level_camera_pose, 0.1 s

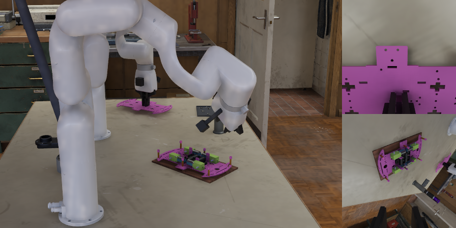R 157 475 1420, -5 66 75, -55 -64 53, 34. L -119 662 2288, 0 100 0, 84 0 -55, 7. Camera 709, 0 30 95, 100 0 0
R539619605495566575445436553034 L470665822500600500584500445007

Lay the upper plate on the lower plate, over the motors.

R539619605495566575445436554034 L471656821500600500581500442000
